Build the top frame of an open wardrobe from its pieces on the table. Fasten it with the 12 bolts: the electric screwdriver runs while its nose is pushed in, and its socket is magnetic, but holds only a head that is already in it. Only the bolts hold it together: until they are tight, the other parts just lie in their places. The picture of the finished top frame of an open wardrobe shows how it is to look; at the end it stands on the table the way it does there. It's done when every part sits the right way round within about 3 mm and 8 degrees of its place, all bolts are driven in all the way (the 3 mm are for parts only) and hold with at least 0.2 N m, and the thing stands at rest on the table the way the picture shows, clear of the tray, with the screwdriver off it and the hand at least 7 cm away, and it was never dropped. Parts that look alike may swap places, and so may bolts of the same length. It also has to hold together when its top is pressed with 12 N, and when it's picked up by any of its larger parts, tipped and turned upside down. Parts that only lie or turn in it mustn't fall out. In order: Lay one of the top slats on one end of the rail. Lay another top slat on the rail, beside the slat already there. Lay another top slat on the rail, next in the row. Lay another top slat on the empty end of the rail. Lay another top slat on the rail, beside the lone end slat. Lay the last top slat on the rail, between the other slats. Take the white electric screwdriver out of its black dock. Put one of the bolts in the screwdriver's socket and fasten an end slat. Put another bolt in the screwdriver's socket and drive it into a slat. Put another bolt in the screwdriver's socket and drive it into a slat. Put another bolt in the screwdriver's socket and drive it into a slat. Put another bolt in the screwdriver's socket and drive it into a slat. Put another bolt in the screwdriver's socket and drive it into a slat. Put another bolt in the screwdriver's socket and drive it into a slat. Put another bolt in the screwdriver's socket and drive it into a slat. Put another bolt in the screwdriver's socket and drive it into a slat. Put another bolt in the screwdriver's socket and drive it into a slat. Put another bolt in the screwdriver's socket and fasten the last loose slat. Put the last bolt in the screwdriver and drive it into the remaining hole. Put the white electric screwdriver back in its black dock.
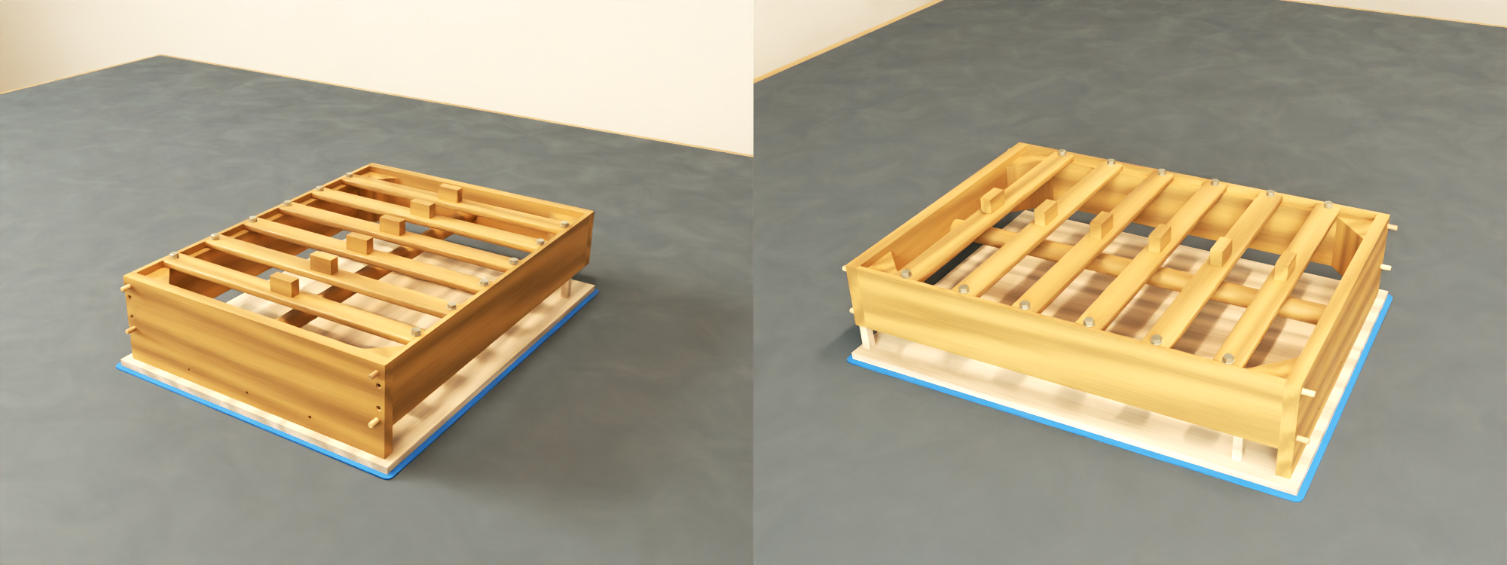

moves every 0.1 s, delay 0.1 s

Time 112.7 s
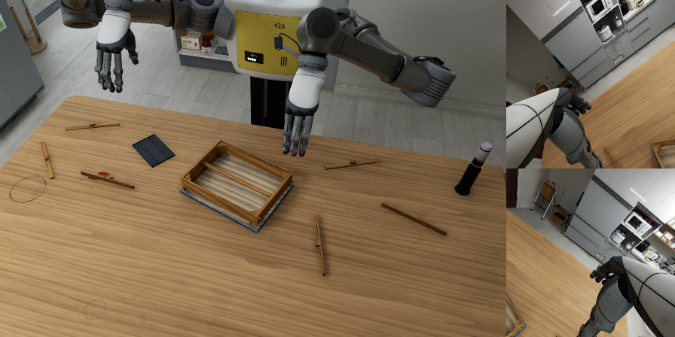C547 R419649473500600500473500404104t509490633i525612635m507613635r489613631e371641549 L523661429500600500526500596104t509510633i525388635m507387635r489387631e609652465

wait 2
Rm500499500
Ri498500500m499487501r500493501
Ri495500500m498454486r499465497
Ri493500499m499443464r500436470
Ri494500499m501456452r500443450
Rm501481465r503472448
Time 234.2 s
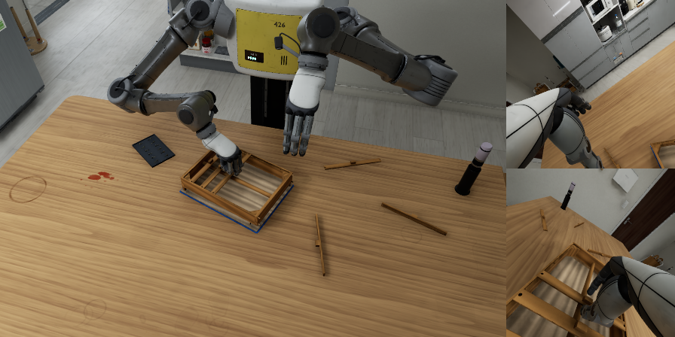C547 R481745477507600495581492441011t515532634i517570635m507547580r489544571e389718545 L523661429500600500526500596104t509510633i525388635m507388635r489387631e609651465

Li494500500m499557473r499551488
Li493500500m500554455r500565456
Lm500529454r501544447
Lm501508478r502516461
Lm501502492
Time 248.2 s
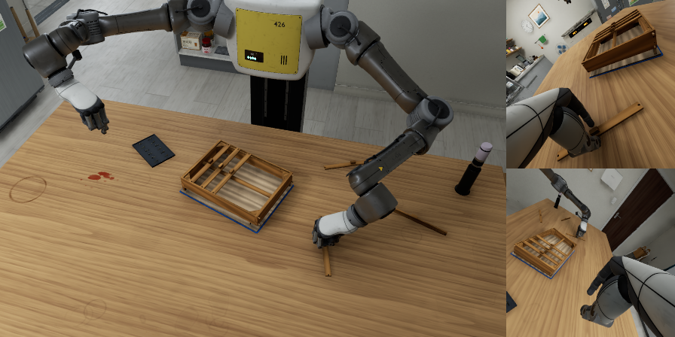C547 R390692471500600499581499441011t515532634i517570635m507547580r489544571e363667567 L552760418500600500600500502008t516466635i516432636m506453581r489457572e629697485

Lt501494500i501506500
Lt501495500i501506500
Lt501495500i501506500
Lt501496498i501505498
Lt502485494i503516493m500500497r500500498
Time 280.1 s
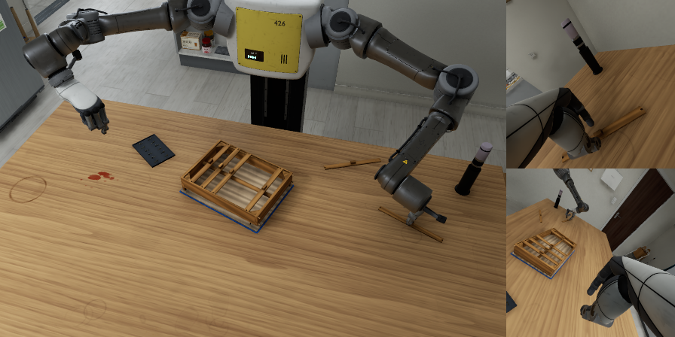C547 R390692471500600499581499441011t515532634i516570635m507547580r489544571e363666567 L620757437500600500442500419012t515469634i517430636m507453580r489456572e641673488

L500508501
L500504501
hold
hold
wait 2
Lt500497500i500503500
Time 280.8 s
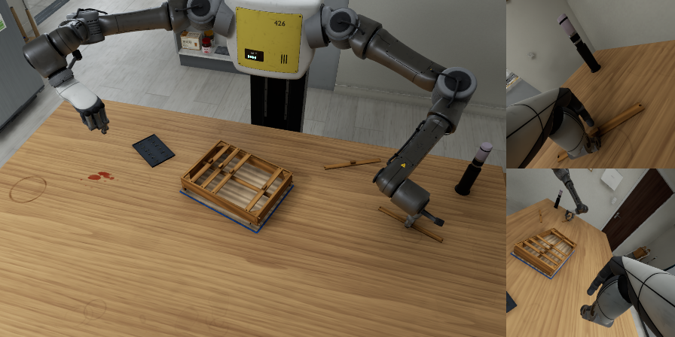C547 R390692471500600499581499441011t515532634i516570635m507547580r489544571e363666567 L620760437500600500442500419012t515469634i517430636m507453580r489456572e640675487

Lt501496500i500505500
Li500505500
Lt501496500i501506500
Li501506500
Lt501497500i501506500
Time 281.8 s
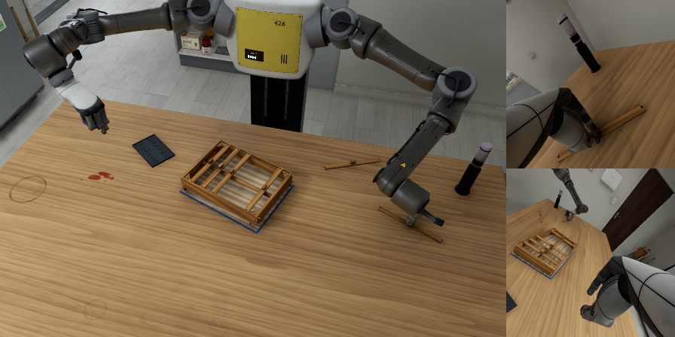C547 R390692471500600499581499441011t515532634i516570635m507547580r489544571e363666567 L620760437500600500442500419000t516462635i518442636m507453580r489456571e640675487

Lt503471487i505528485r500500497
Lt503472488m500500497r500500497
Lt503472488i506528486m500500497r500500497
Lt503472488m500500497r500500497
Lt503472488m500500497r500500497
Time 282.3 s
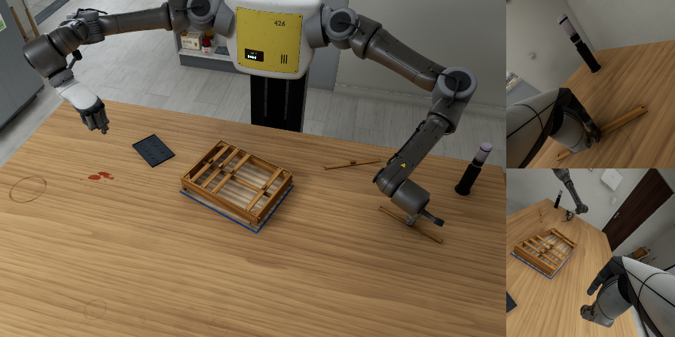C547 R390692471500600499581499441011t515532634i516570635m507547580r489544571e363666567 L620760437500600500442500419000t517461634i518443635m507453574r489456566e640675487

Lt503472488m500500497r500499497
Lt503472488m500500497r500499497
Lt503472488m500500497r500499497
Lt503472488m500500497r500499498
Lt503472488m500499498
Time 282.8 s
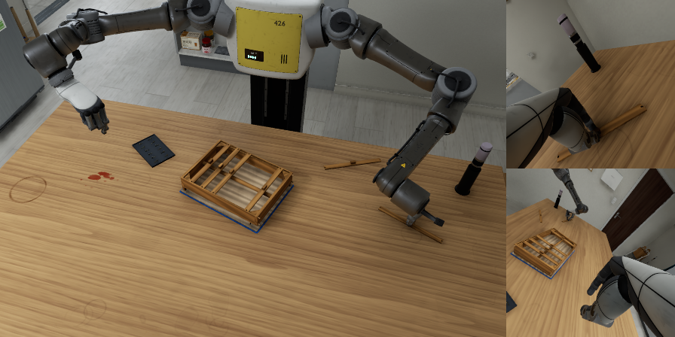C547 R390692471500600499581499441011t515532634i516570635m507547580r489544571e363666567 L620760437500600500442500419000t517461634i518443635m507453570r489455561e640675487

Lt503472488m500499498r500499499
Lt503472488
Lt503472488
Lt503472488
L500493501t503472488
L498483502t503472488
L492474503500496500500t503472488
L485469504500491500500t503472488e497483495
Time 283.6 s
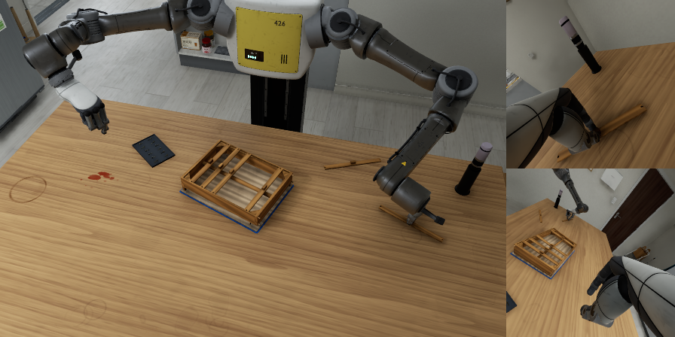C547 R390692471500600499581499441011t515532634i516570635m507547580r489544571e363666567 L620758437500600500442500419000t517461634i518443635m507451567r489454560e641673488

L477465506501486500500t503472488e493477491
R500500501e501503496 L469460507501482500500t503472488
L462463509502480500500t503472488e491485490
L456470510502479500500t503472488e487484487
Re500501496 L450478511502479500500t503472488e484485485
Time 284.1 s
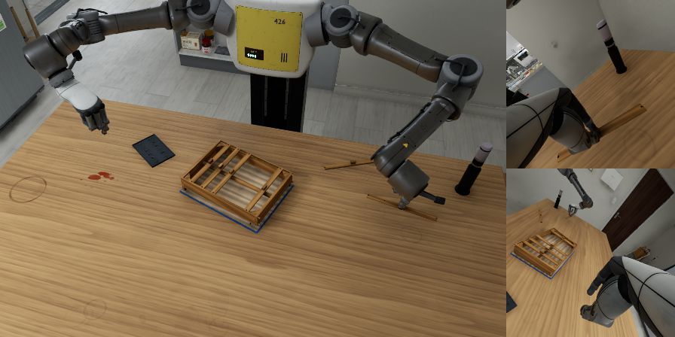C547 R390692471501600499581499441011t515532634i516570635m507547580r489544571e363667567 L607740440501600500464501407000t517461634i518443635m507451567r489454560e639663485

L448488513502478501500t503472488
L446496514502479501500t503472488
L445497514502479501500t503472488e484503487
Re500501496 L445500515502480501500t503472488
L445500514501480501500t503472488e484505487
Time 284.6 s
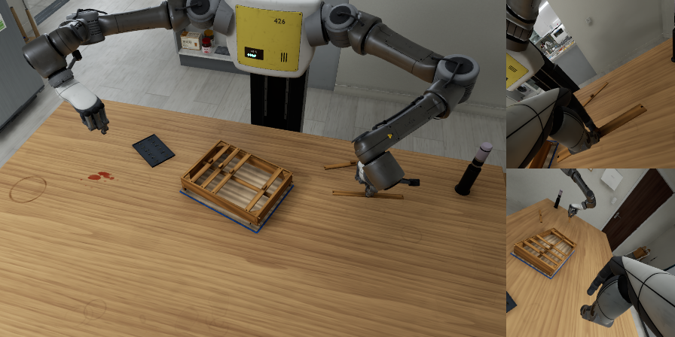C547 R390692471500600499581499441011t515532634i516570635m507547580r489544571e363666568 L580734446501600503500503400000t517461634i518443635m507452567r489454560e633660479

L445502514501480501500t503472488
L445499512501480502500t503472488
L446501514501480502500t503472488
L446502514501480502500t503472488
L445502514501480502500t503472488
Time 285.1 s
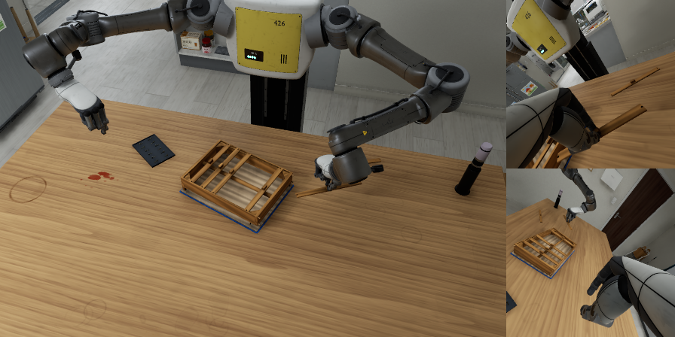C547 R389692471500600499581499441011t515532634i516570635m507547580r489544571e363668567 L552735453500600504534504406000t517461634i518443635m507452567r489454560e626663474

L445502514501479502500t503471488
L446501514501479502500t503471488e483507490
Re500497497 L446501514501480502500t503472488
L446500514500480502500t503472487
L446500514500480502500t503472487e478504489
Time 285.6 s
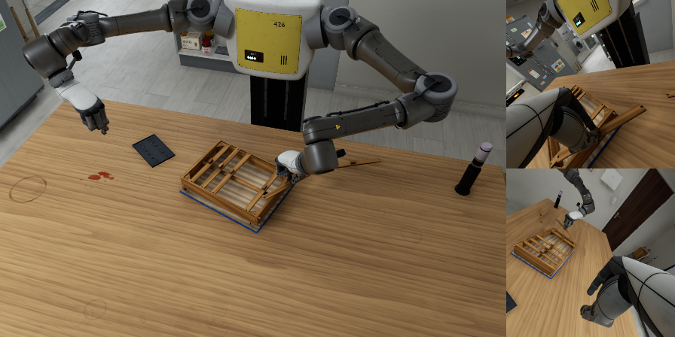C547 R390692471500600499581499441011t515532634i516570635m507547580r489544571e363667567 L524736459497600505564506423000t517460634i518443636m507452567r489454560e617667469

L449500514500481502500t503472487
L454502513500482502500t502472488
L467506509500486503500t502473488
L482510506t502472488
L493510503t502472488
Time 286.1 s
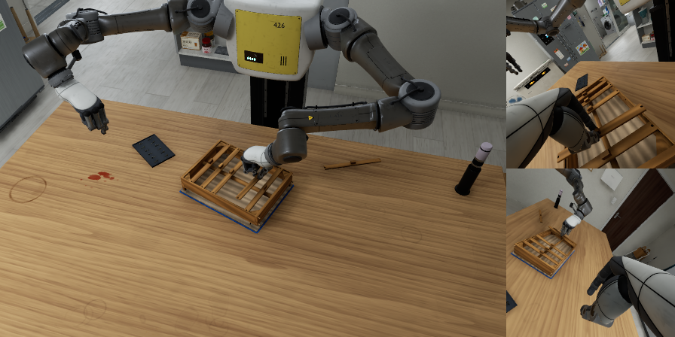C547 R389692471501600499581499441011t515532634i516570635m507547580r489544571e363666568 L500737465495600505584507447000t517460634i518443636m507452567r489454560e606669464

L498505501499499501500t502472488
Lt502472488
L501499501t502472487
Lt502472487
Lt502472487
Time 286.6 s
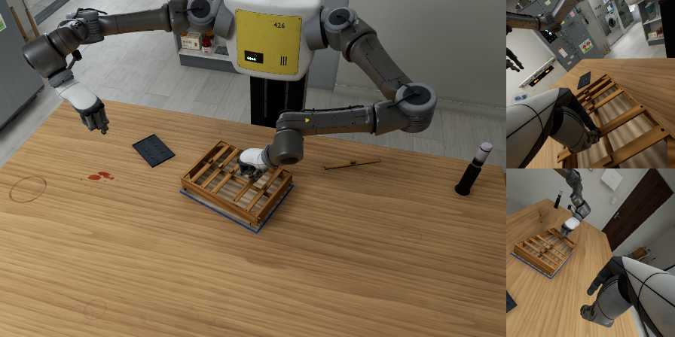C547 R389692471501600499581499441011t515532634i516570635m507547580r489544571e363666568 L498740466493600504585508449000t517460634i518443636m507452567r489454560e605671463

Lt502472488
Lt502473488i506529485
Lt502473488
Lt502472488
Lt502472488
Lt502472488
Lt502472488
Lt502472487
Lt502472487
Lt502472487
Lt502472488
Lt502473488
Lt502472488
Lt502472488
Lt502472488
Lt502472488
Lt502472488
Lt502472487
Lt502472487
Lt502472488
Lt502472488
Lt502472488
Lt502472488
Lt502472488
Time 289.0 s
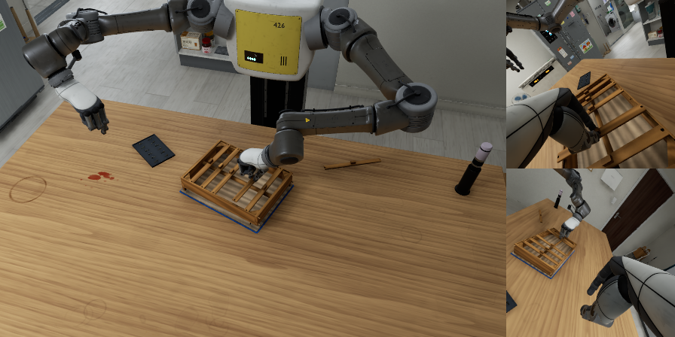C547 R389692471500600499581499441011t515532634i516570635m507547580r489544571e363666568 L498740466493600504585508449000t517460634i518443636m507452567r489454560e605671463

Lt502472488
Lt502472488
Lt502472487
Lt502472487
Lt502472488
Lt501472488
Lt501472488
Lt501472488
Lt501472488
Lt501472488
Lt501472488
Lt501472488
L501501501501500500500t501472487
L500504501505499499500t501472487
L500507500506499499500t501472488e493505498
L500506500504499499500t501472488
L501504499t501472488
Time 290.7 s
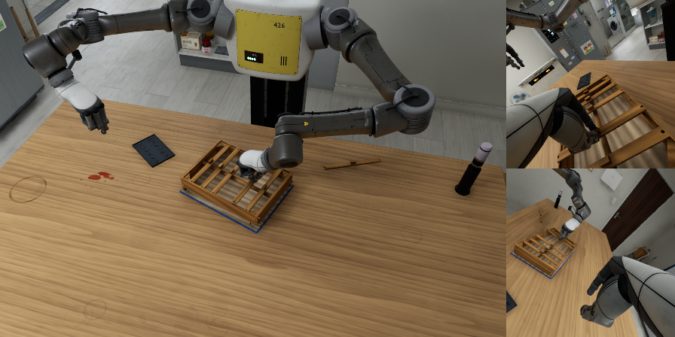C547 R389692471500600499581499441011t515532634i516570635m507547580r489544571e363666568 L498741466494599509586510450000t517460634i518443636m507452567r489454560e604672463

L500502500t501472488
L500501500499500501500t501472488
L501501500498500502500t501472488
L502502501497500502500t501472488
L502502501t501472488
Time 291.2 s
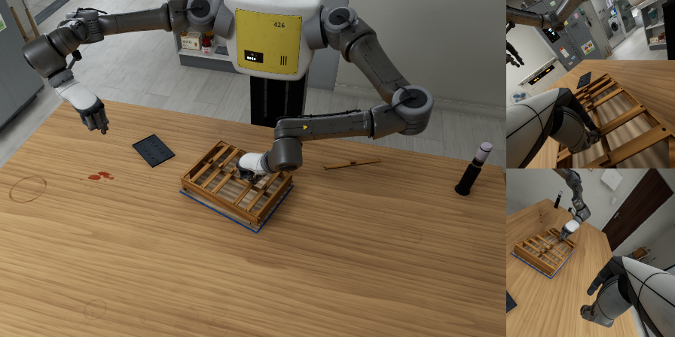C547 R389692471500600499581499441011t515532634i516570635m507547580r489544571e363666568 L497743465494599509586510450000t517460634i518443636m507452567r489454560e604673463

L501502501499500501500t501472488
L501501501499500501500t501472488
L501501501t501472488
Lt501472488
Lt501472488
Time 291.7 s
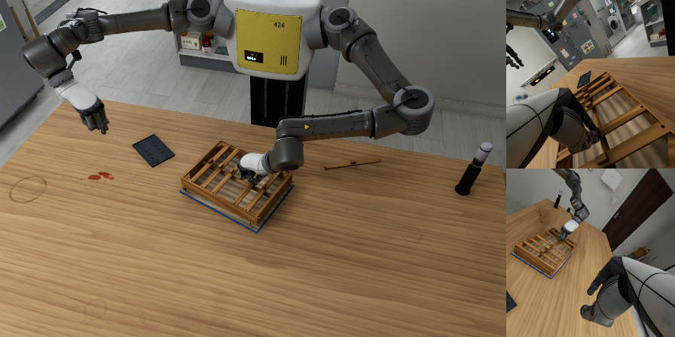C547 R389692471501600499581499441011t515532634i516570635m507547580r489544571e363666568 L498744466492599506586510450000t517460634i518443636m507452567r489454560e605673464

Lt501472488
Lt501472488
Lt501472488
Lt501472488
Lt501472488
Lt501472488
Lt501472488
Lt501472488
Lt501472488
Lt501472488
Lt501472488
Lt501472488
Lt501472488
Lt501472488
Lt501472488
Lt501472488
Lt501472488
Lt501472488
Lt501472488
Lt501472488
Lt500472488
Lt500472488
Lt500472488
Lt500472488
Lt500472488
Lt500472488
Lt500472488
Lt500472488
Lt500472488
Lt500472488
Lt500472488
Lt500472488
Lt500472488
Lt500472488
Lt500472488
Lt500472488
Lt500472488
Lt500472488
Lt500472488
Lt500472488
L501500501t500472488
L501501501t499479492i504522490
Lt500493498i502508498
Lt500501500i499500500
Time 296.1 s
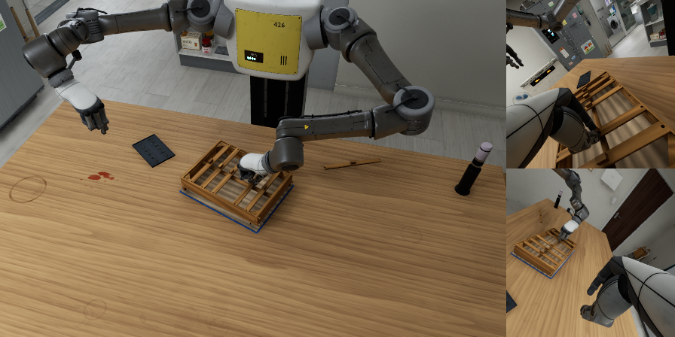C547 R389692471500600499581499441011t515532634i516570635m507547580r489544571e363666568 L498744466492599506586510450000t517461634i518442636m507452567r489454560e605673464

Li499500500
Lt500501500i499500499
Li500498500
Lt500501500
Lt499505500i499495500m500500501r500500501
Lt499509500i499490500m500500502r500502505
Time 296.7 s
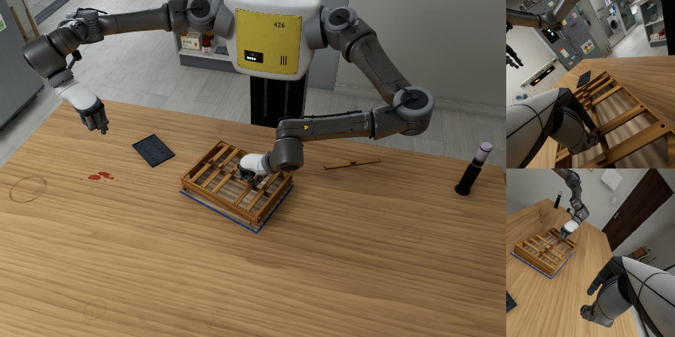C547 R389692471501600499581499441011t515532634i516570635m507547580r489544571e363666568 L498745466492599506586510450000t516462634i518441636m507452567r489454560e605673464

Lt499509500i499490500m500501507r500501506
Lt499504500m500503507r500501506
Lt500500501m500501507r500501506
Lt500498501m500500505
Lt500498500m500499504r500501503
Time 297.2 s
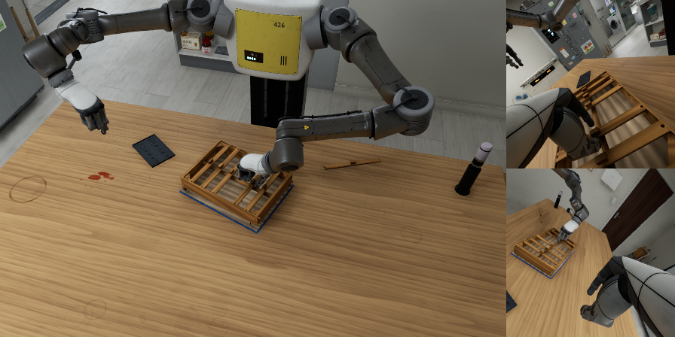C547 R389692471500600499581499441011t515532634i516570635m507547580r489544571e363666568 L498745466492599506586510450012t515471634i517430636m507454576r489456568e605674464

hold
Lm500500502
hold
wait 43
L502497500
L504489501
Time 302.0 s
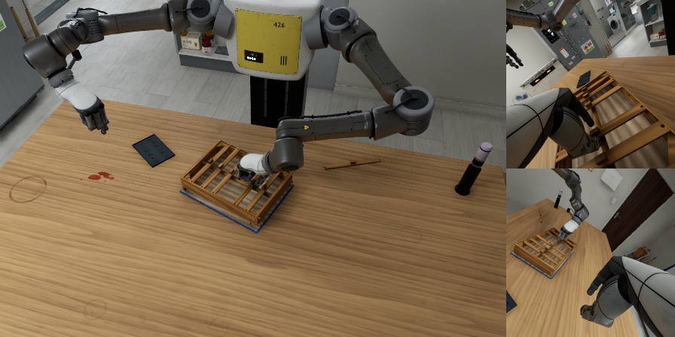C547 R389692471500600499581499441011t515532634i516570635m507547580r489544571e363666568 L498745466492599506586510450011t515469634i517430636m507453580r489457571e605674464

L509482502500502500500
L522481504499509499500
L535484506499516499500t500501500i500499500
L546486508498520498500e521489509
Re501504495 L551486509498522498500
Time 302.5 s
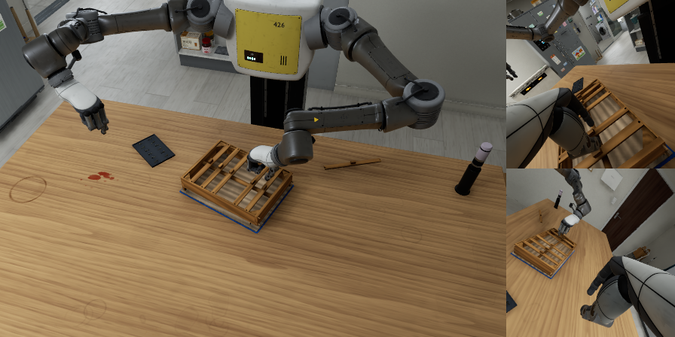C547 R389692471501600499581499441011t515532634i516570635m507547580r489544571e363666568 L508737467494600506578508437011t515469634i517430636m507453580r489457571e610669465

L553485509498523498500e522485511
L553486510499523498500
L552484510499523498500
L553486510499522497500
L552486509498522498500e520484514
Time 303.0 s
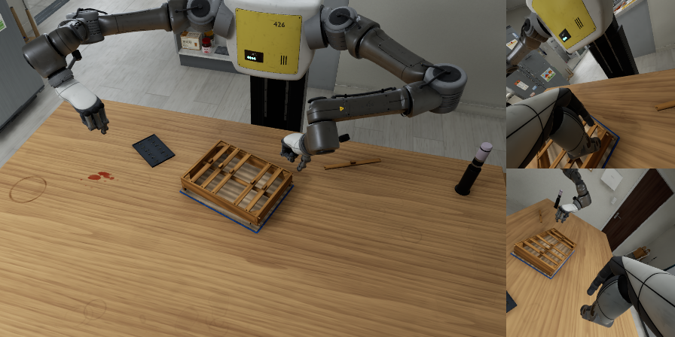C547 R389692471501600499581499441011t515532634i516570635m507547580r489544571e363666568 L535730472497600503547504412012t515470634i517429636m507453580r489457571e624662472

Re501503495 L547488508498520498500
L536491508499516498500e512489511
Re501506495 L524495506500511498500
L511495502e502495502
L504498501
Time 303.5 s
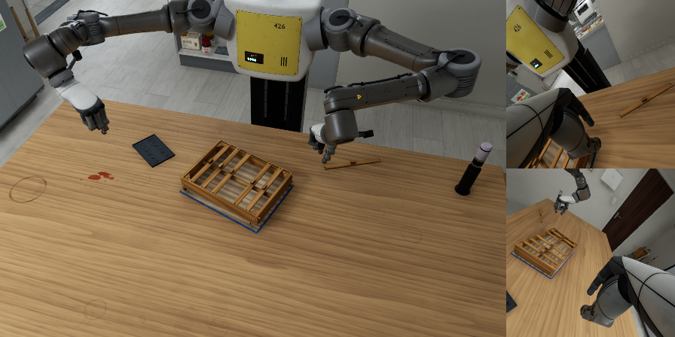C547 R389692471500600499581499441011t515532634i516570635m507547580r489544571e363668567 L553725474499600500522500402012t515470634i517429636m507453580r489457571e633655480

hold
hold
hold
hold
B495503500
B485510500
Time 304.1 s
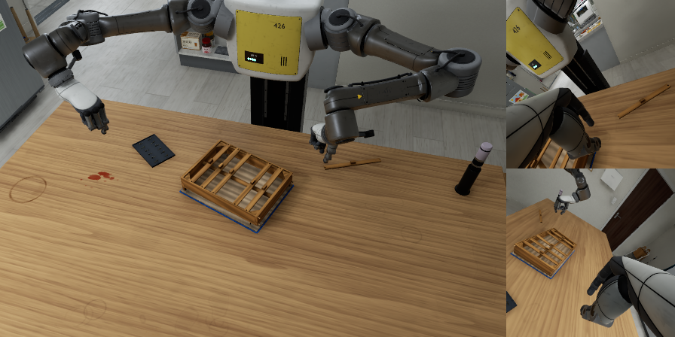C547 R390692471500600499581499441011t515532634i516570635m507547580r489544571e363667567 L554725475500600501522501402012t515470634i517429636m507453580r489457571e633655480

B472519500
R505495505500500501500 B461526500
B453531500
B450534500
B451534500
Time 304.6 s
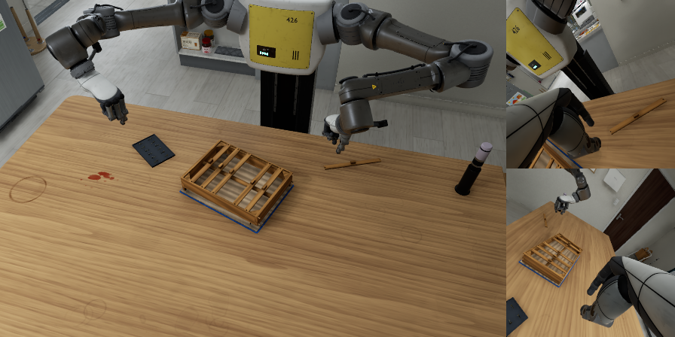C547 R403692484500600499581500441011t515532634i516570635m507547580r489544571e377667579 L567725487500600501522500402012t515470634i517429636m507453580r489457571e647655492

B455530500
B462525500
R499500500 L499499500 B474518500
B487509500
hold
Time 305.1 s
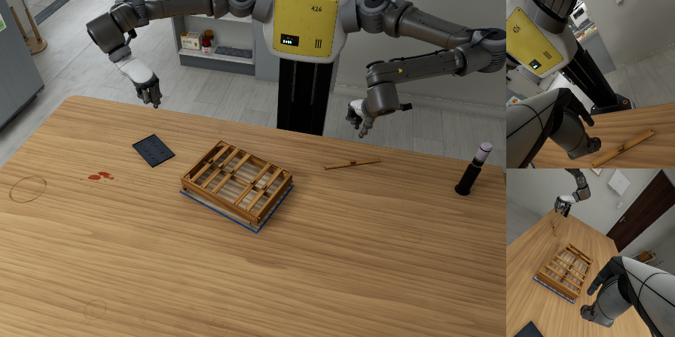C547 R423691500500600499581500441011t515532634i516570635m507547580r489544571e396667595 L587725503500600500522500402012t515470634i517429636m507453580r489457571e666655508

hold
hold
hold
hold
hold
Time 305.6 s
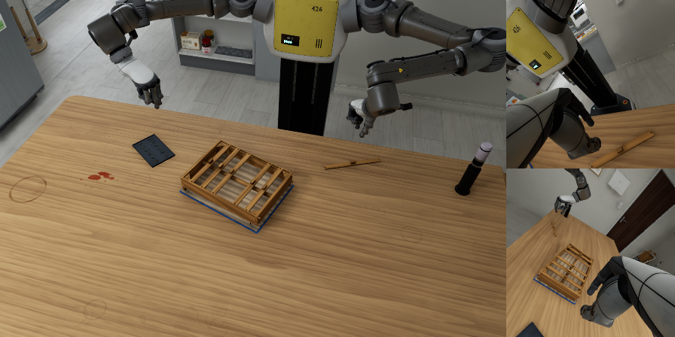C547 R423692500500600500581500441011t515532634i516570635m507547580r489544571e397667596 L587725503500600501522501402012t515470634i517429636m507453580r489457571e667655509

hold
hold
hold
hold
hold
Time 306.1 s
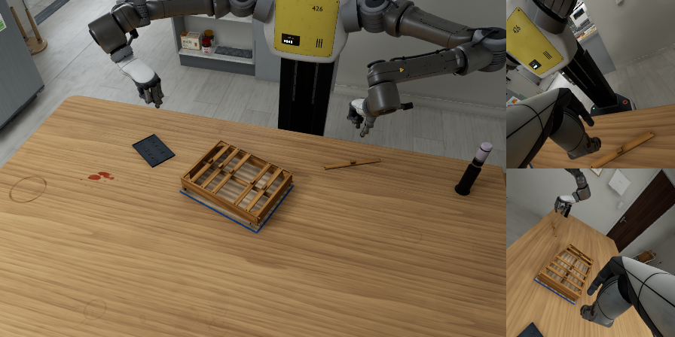C547 R423692500500600500581500441011t515532634i516570635m507547580r489544571e397667596 L587725503500600501522501402012t515470634i517429636m507453580r489457571e667655509

hold
hold
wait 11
L501506500
L500514500
L500527499
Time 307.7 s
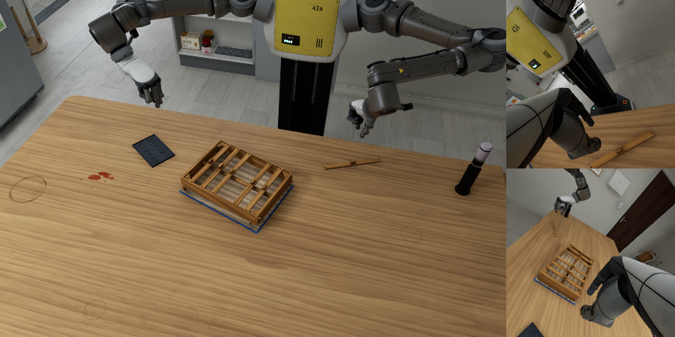C547 R423692500500600500581500441011t515532634i516570635m507547580r489544571e397667596 L587726503500600501522501402012t515470634i517429636m507453580r489457571e667655509

L500538499
L501544499
L501544499e494524495
L501536499
L500526500
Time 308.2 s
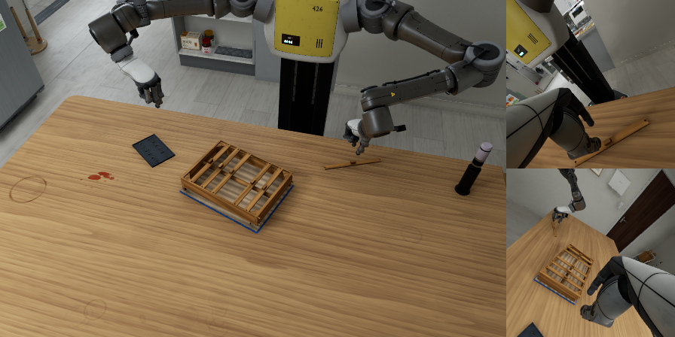C547 R423692500500600500581500441011t515532634i516570635m507547580r489544571e397667596 L587747502500600501522501402012t515470634i517429636m507453580r489457571e664666507

L500514501
hold
L501500501
hold
hold
hold
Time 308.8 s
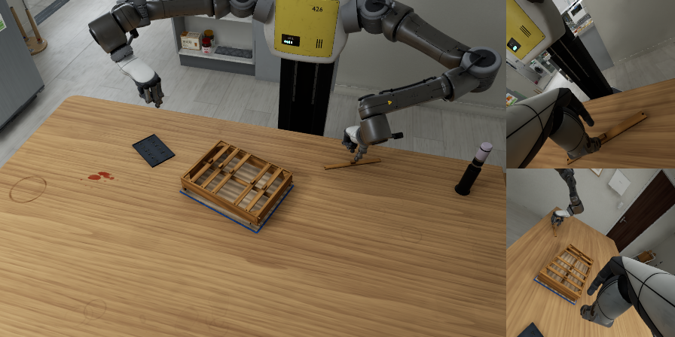C547 R423692500500600500581500441011t515532634i516570635m507547580r489544571e397668596 L587752502500600501522501402012t515470634i517429636m507453580r489457571e663670506

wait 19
L500503500
L500509500
L500514500
L500514500499500500500
L500512501
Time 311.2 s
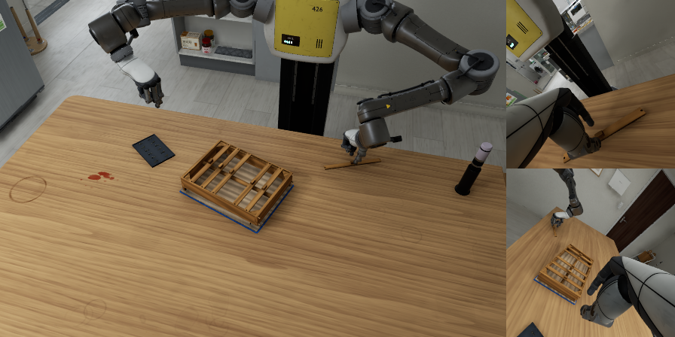C547 R423692500500600500581500441011t515532634i516570635m507547580r489544571e397668596 L587756502500600501522501402012t515470634i517429636m507453580r489457571e663673506

L501510501
L501507501
hold
hold
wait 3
Lt501497500i500504500
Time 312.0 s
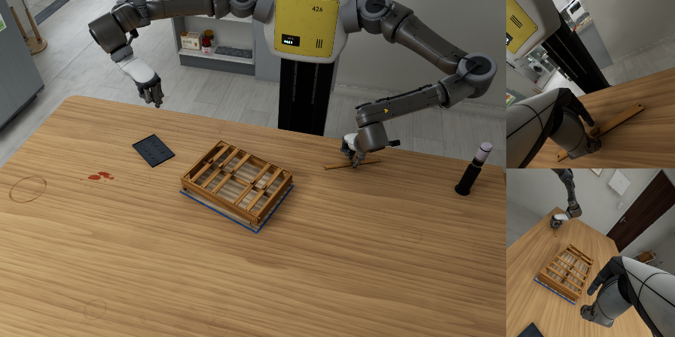C547 R423692500500600500581500441011t515532634i516570635m507547580r489544571e397668596 L587760502500600500522500402012t515470634i517429636m507453580r489457571e662675506

Lt501495500i500506500
Li500506500
Lt501496500i501506500
Lt501496500i501506500
Li501506500
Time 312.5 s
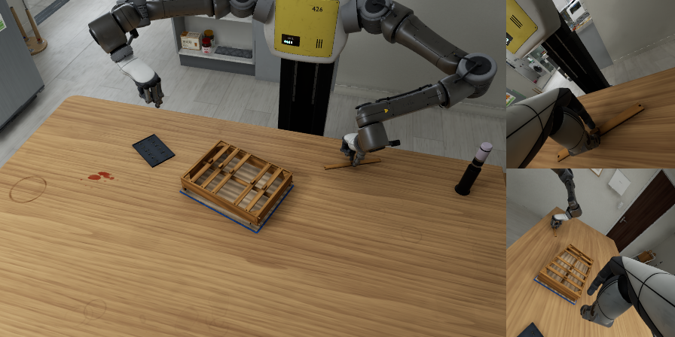C547 R423692500500600500581500441011t515532634i516570635m507547580r489544571e397668596 L587760502500600500522500402002t516464634i517437636m507453580r489457571e662675506

Lt501496500i501507499
Lt501496500i500503499
Lt501491497i502510496m500500499r500500499
Lt502481492i504521491m500500497r500500497
Lt503472487i505530485m500500496
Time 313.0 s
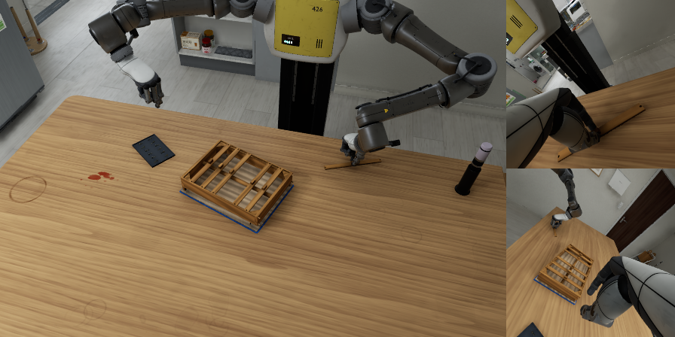C547 R423692500500600500581500441011t515532634i516570635m507547580r489544571e397668596 L587760502500600500522500402000t517461634i518441636m507453580r489457571e662675506

Lt503473488r500500497
Lt503473488m500500497r500500497
Lt503473488m500500497r500500497
Lt503473488m500500497r500500497
Lt503473488m500500497r500499497
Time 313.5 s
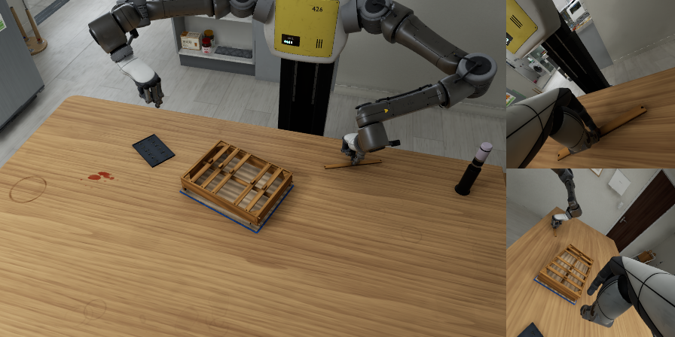C547 R423692500500600500581500441011t515532634i516570635m507547580r489544571e397668596 L587760502500600500522500402000t517460633i519442635m507453574r489457565e662675506

Lt503473488m500500497r500499497
Lt503473488m500500497
Lt503473488m500500497r500499498
L500494501t503473488m500499497
L499485501t503473488r500499499
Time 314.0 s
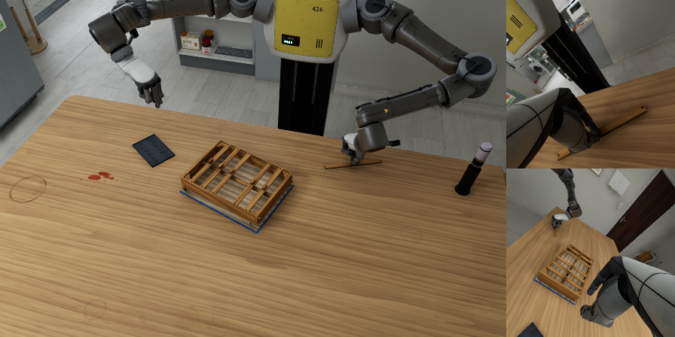C547 R423692500500600500581500441011t515532634i516570635m507547580r489544571e397668596 L587760502500600500522500402000t517460634i519442635m507453569r489455561e662675506

L494476499500498501500t503473488m500499499r500498499e498486497
L487470497501495501500t503473488
L477465494501492500500t503473488
L470461491501490500500t503473488
L463464489501488500500t503473488
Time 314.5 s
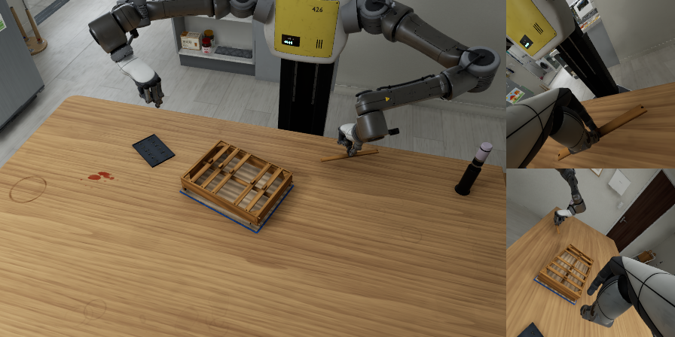C547 R423692500500600500581500441011t515532634i516570635m507547580r489544571e397668596 L580746500500600500529500404000t517460634i519442635m507452568r489453560e661669504

L458469487501487501500t503473488
L454479486502487501500t503473488e470497482
L451488484501488501500t503473488
L448495483501488501500t503473488
L448500484500488502500t503473488
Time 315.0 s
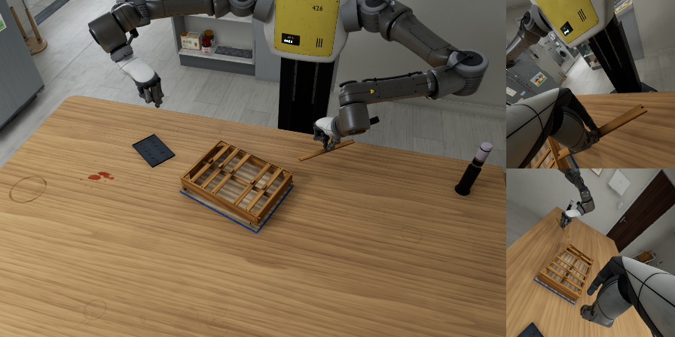C547 R423692500500600500581500441011t515532634i516570635m507547580r489544571e397667596 L556734493500600503549503413000t517460634i519442635m507452568r489453560e648666496

L448501484500488502500t503473488e461508485
L449502484500488502500t503473488
L449501484500488502500t503473488
L449501485500489502500t504473488
L449501485500489502500t504473488e457505492
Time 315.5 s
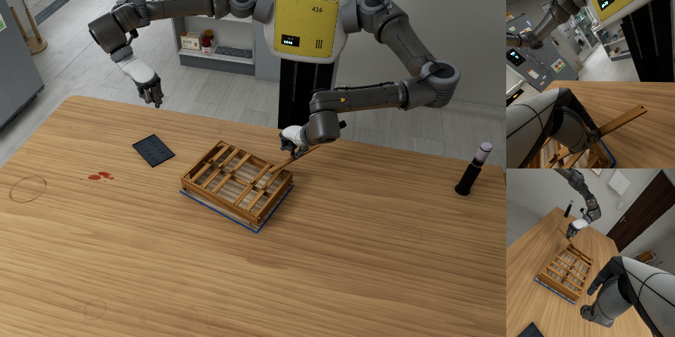C547 R423692500500600500581500441011t515532634i516570635m507547580r489544571e397668596 L529735484497600505567505426000t517460633i519442635m507452568r489453560e628670489

L449502485499488502500t504473488
L450502484499488501500t504473488
L449501484499488501500t504473488
L452501484499488502500t504473488e456504500
L456502486499489502500t504473488
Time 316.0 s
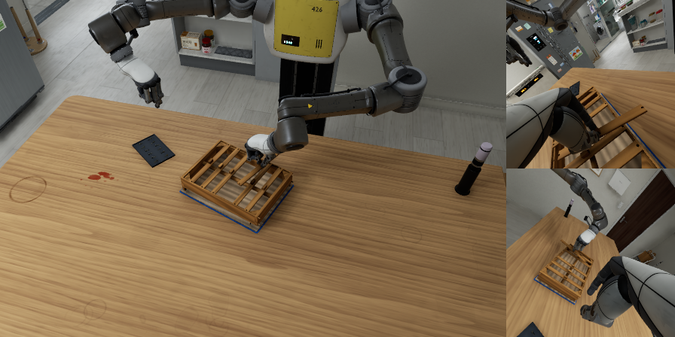C547 R423692500500600500581500441011t515532634i516570635m507547580r489544571e397668596 L502735476496600505580506441000t517460633i519442635m507452568r489453560e605672486

L468506489499492502500t504473488
L482512494t504473488
L493511497t504473488
L499505499499499501500t504473488
Lt504473488
